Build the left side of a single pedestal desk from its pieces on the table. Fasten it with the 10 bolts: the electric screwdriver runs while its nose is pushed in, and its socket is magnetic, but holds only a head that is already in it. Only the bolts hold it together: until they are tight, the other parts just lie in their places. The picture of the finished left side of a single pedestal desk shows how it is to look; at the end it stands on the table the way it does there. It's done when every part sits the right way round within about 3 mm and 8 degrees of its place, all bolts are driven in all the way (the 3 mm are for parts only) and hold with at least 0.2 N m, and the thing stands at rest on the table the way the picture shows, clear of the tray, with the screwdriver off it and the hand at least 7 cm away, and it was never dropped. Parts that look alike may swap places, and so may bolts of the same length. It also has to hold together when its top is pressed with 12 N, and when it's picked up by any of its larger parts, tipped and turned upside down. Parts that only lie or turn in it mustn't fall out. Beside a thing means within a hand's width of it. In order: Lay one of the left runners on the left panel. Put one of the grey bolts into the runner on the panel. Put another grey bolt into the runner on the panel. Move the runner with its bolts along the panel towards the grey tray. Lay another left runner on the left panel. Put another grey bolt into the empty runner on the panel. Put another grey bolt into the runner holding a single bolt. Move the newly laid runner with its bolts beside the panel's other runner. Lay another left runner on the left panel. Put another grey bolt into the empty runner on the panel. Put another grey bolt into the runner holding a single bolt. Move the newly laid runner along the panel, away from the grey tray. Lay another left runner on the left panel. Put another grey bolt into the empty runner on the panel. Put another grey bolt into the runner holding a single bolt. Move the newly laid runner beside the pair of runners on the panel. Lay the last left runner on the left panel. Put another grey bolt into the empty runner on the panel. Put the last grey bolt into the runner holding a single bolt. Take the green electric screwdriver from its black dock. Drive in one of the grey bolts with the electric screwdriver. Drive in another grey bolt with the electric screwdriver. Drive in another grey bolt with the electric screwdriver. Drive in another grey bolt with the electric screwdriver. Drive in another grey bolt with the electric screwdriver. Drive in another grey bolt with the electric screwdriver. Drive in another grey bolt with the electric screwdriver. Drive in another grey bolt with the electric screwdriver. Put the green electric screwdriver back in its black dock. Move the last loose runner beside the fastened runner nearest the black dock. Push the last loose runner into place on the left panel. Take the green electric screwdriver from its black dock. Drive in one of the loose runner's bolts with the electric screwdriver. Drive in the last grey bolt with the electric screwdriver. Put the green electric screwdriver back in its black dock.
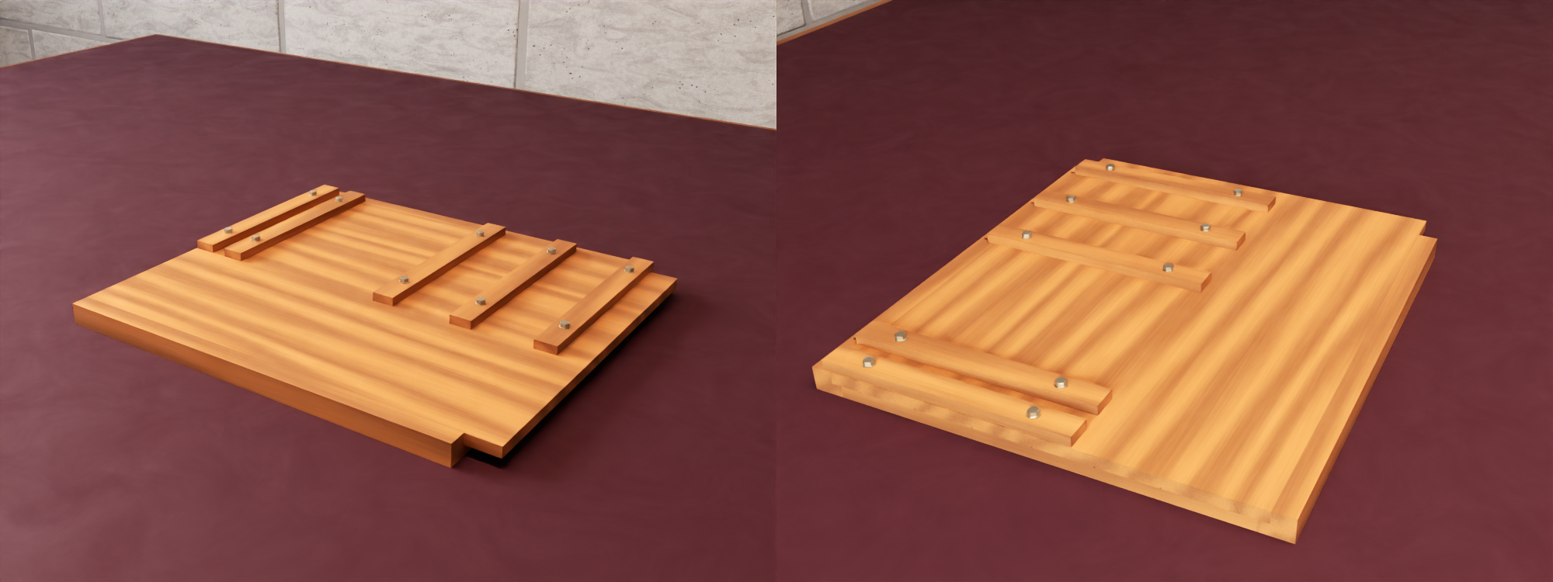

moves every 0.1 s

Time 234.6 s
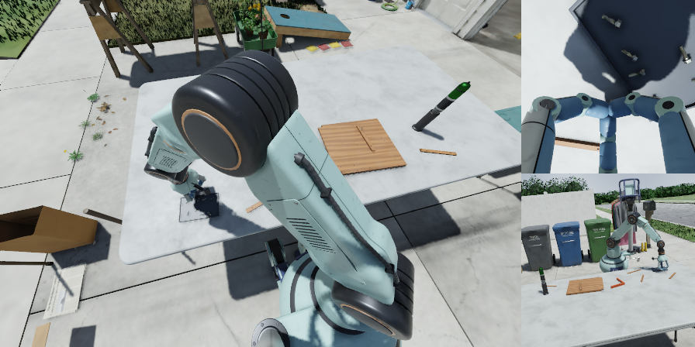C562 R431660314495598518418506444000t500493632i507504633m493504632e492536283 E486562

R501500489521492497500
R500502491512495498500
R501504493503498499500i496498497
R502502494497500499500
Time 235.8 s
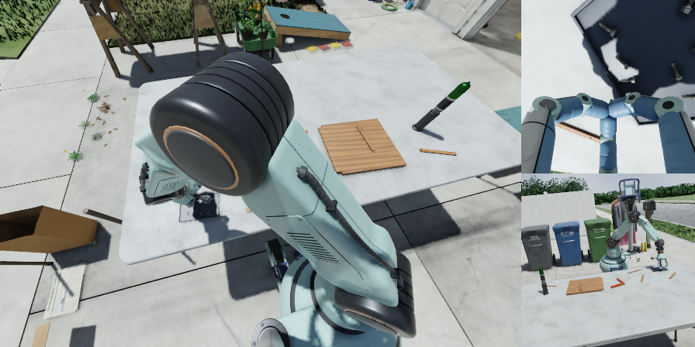C562 R432658311495594534422517440000t500493632i507504633m493504632e490534276 E486562

Rm503499498
hold
hold
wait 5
R500499500
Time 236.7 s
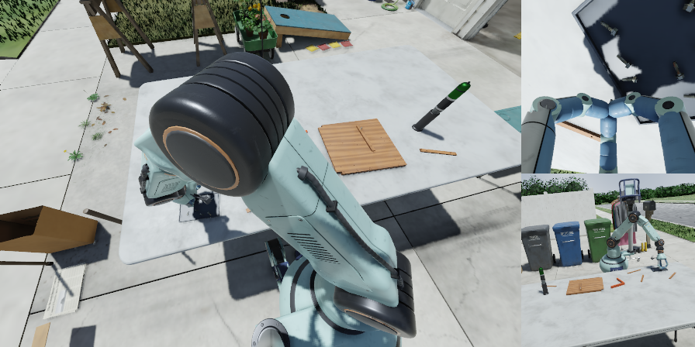C562 R431658311495594535422518440000t500493632i507504633m493504632e490534276 E486562

R500497500
R502494500i496497496
R505492502500502500500
R509491503500503500500
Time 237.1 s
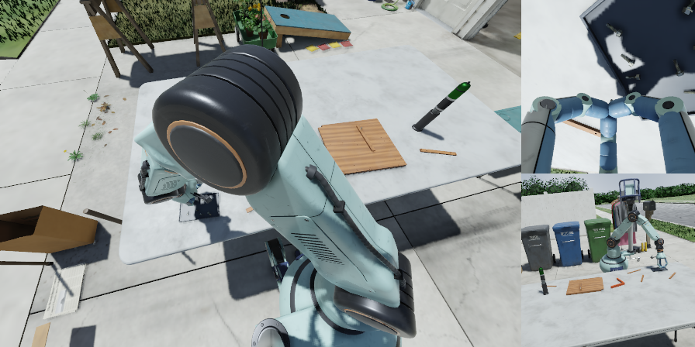C562 R433655312495594535421517442000t500493632i507504633m493504632e492532276 E486562

R514491504499503500500
R519492506499504500500
R524493507499506501500
R528496508498507501500
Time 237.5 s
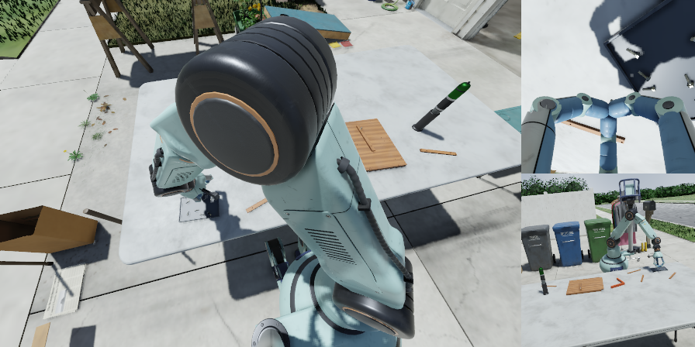C562 R442652314496594534416515448000t500493632i507504632m493504632e498528276 E486562

R530498509498508500500
R532500509498508500500
R532500509498508500500t500501499
R531499509498508500500
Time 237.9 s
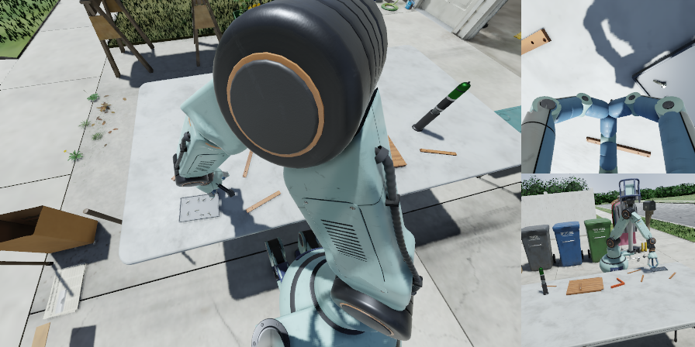C562 R456651318500595531410513458000t500493632i507504632m493504632e505524278 E486562

R531499509498508500500
R531499510499508500500m503499499
R532500509499508500500i495497496
R532499509498508500500
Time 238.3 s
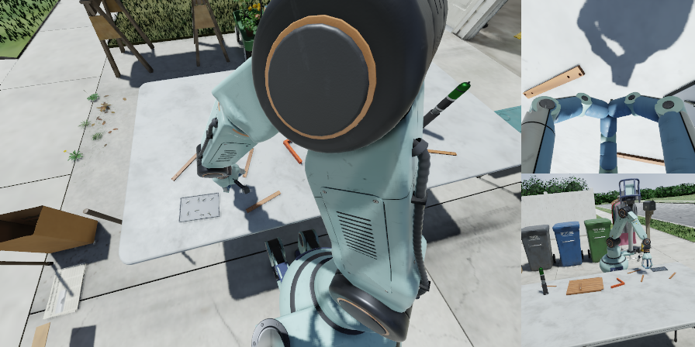C562 R471651322502596528406512469000t500492632i507504632m494504632e512521280 E486562

R531499510498508500500
R531499510499508500500
R532500510499508499500
R531499510499509499500
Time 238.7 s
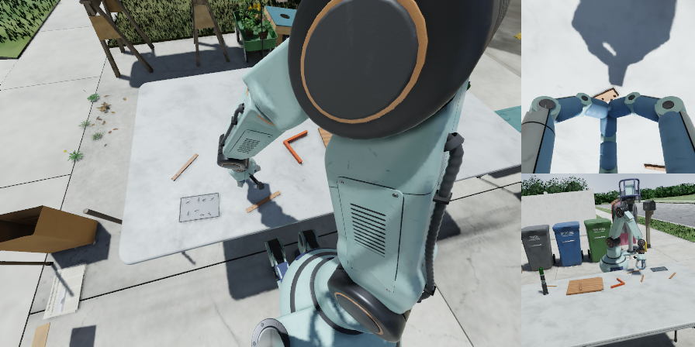C562 R485651327506596526403511480000t500492632i507504632m494504632e519519281 E486562

R531499510499509500500
R531499509499508500500
R533499509499508499500
R532500509499508499500
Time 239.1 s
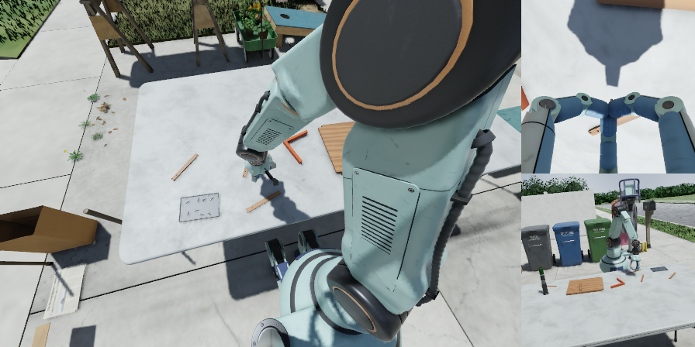C562 R499651331509597523401511493000t500492632i507504632m494504632e525517282 E486562

R531500510500508500500
R531499510500508499500
R532499510499508499500
R532500509499508499500
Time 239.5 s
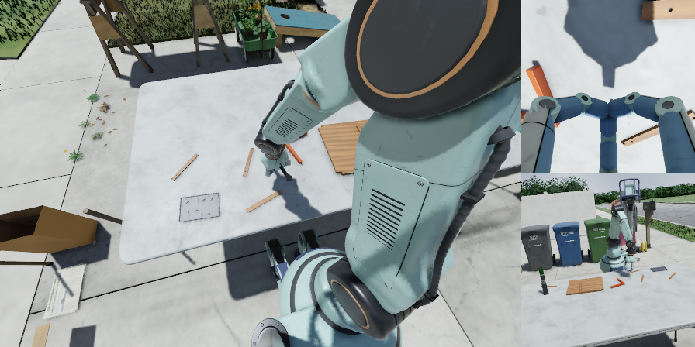C562 R513650335512597521401511505000t500492632i507504632m494504632e530516283 E486562

R532499509500509499500
R533499509500509499500i495497495
R533499509500508499500
R532499510500508499500
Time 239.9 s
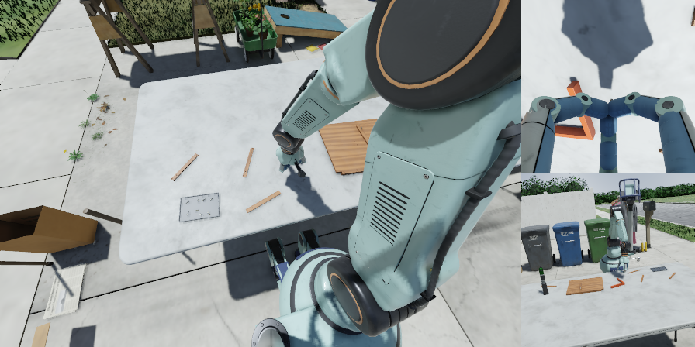C562 R527650339515597519402512518000t500492632i507504632m494504632e534516284 E486562

R531499510500508499500
R532500510500508499500
R532500510500508499500m502499499
R532500510500508499500
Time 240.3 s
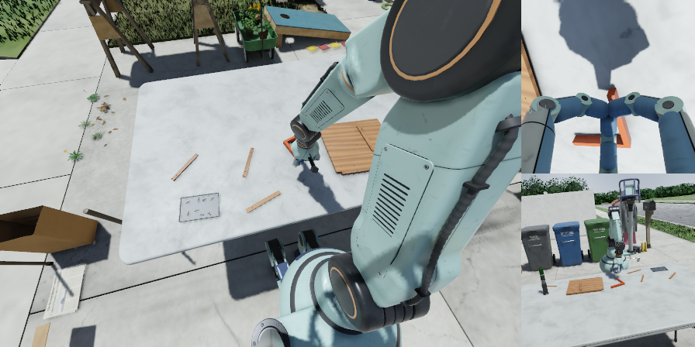C562 R542650343518597516405512530000t500492632i507504632m494504632e538517286 E486562

R531499510500508499500
R531499510500509498500
R532499510500509498500
R531499509500508499500i494497495
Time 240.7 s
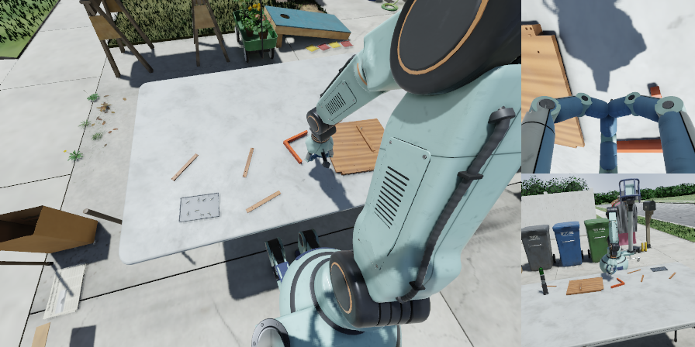C562 R556650347521597513410514542000t500492632i507504632m494504632e542518289 E486562

R532499509500508499500
R532498509501508498500
R532498510501508498500
R532499510500508498500
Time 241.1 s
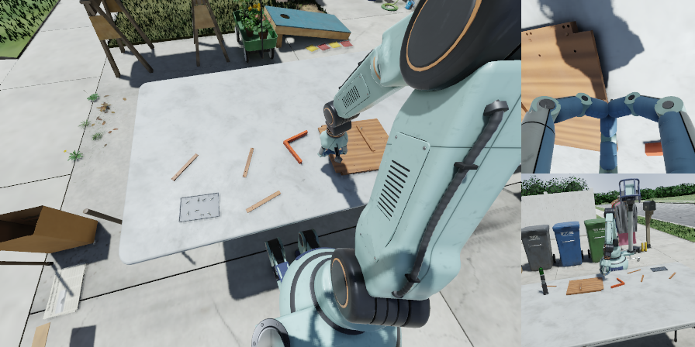C562 R570649352524596511416515553000t500492632i507504632m494504632e547520292 E486562

R532500510500508498500
R532500510501508498500
R532500509501508498500
R532499509501508498500
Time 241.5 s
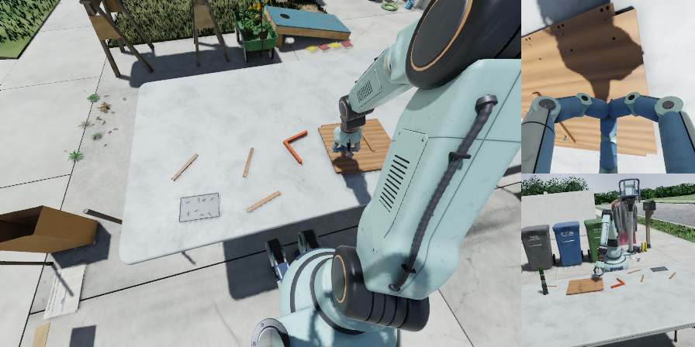C562 R585649356528596508424517563000t500492632i507504632m494504632e552522296 E486562

R532500509501508498500
R532500509501508498500
R532500509501508498500
R532499510501508498500
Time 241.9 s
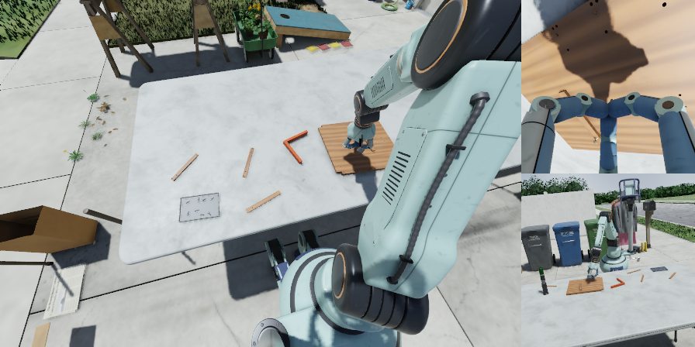C562 R599649360531595506432517572000t500492632i507504632m494504632e558526300 E486562

R531499510501508498500
R532499510501508498500
R530500509501508498500
R527502508501507498500
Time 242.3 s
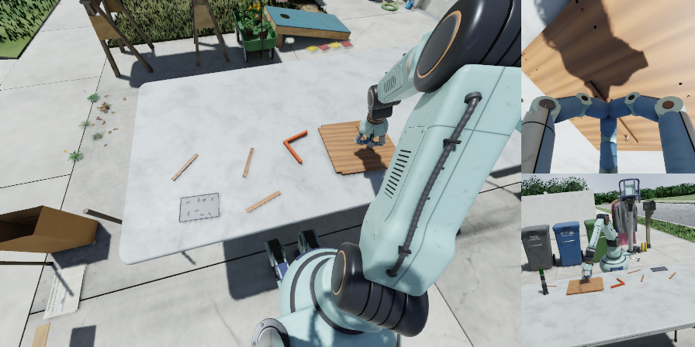C562 R612649364533594503442518580000t500492632i507504632m494504632e564531304 E486562

R523504507501505498500
R518506506501504498500
R513506504501503499500
R508506502501502499500
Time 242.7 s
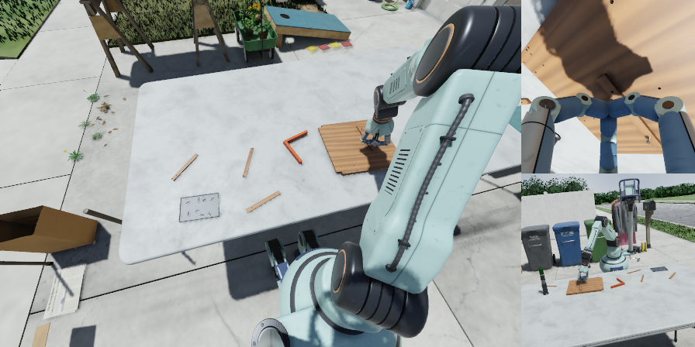C562 R620651366535594502447518583000t500492632i507504632m494504632e568535307 E486562

R504506501
R501505501
hold
hold
hold
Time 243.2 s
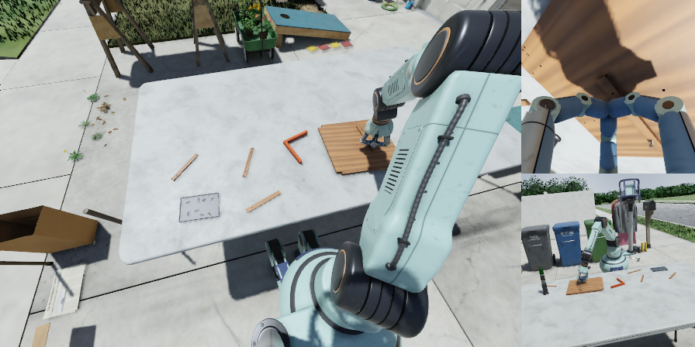C562 R620653366536593502448518583000t500492632i507504632m494504632e569536308 E486562

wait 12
R500501500
R501503499
R502505499
R502505499
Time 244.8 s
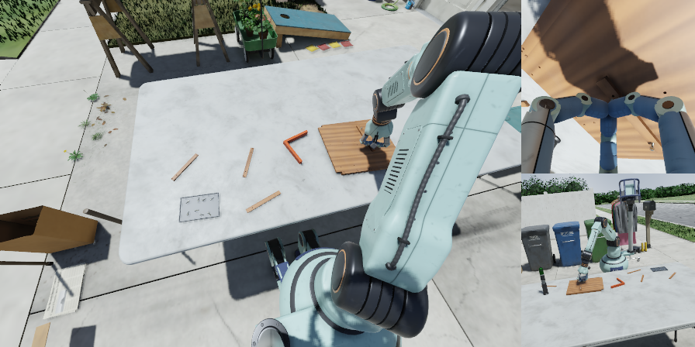C562 R621654366536593502448518583000t500492632i507504632m494504632e569537308 E486562

R501503500
R500502500
hold
hold
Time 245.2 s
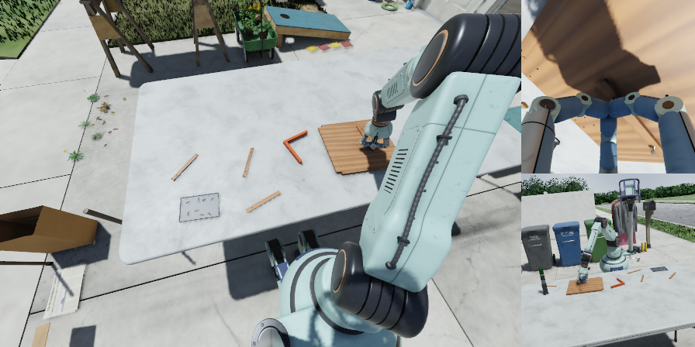C562 R621655366536593502448518583000t500492632i507504632m494504632e569537309 E486562

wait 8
R500501500
R500502500
R500502500
R500502500
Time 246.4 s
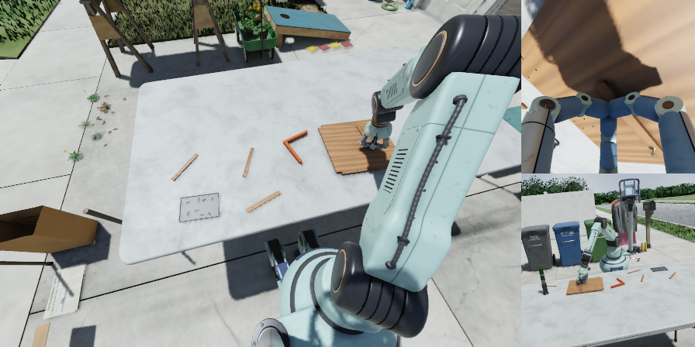C562 R621656366536593502448518583000t500492632i507504632m494504632e569538309 E486562

R500501500
Rt500502500
hold
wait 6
R500500500
